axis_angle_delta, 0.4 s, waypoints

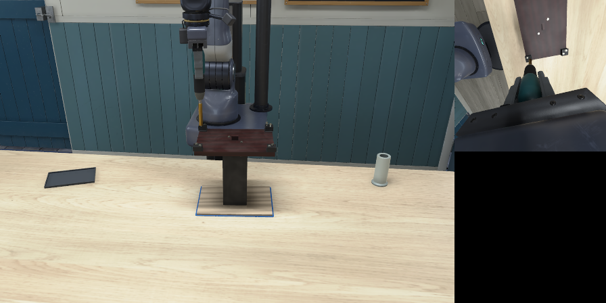R 426 2 360, -1 0 -100, 98 18 -1, 34. Base. Camera 1507 201 649, -90 -10 -43, -11 99 -1

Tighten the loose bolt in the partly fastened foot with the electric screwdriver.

position: 0.0 0.1 -0.7; rotation: -0.65 0.74 0.18 0.1; gripper: 0.0
base: 0.0 0.0 0.0
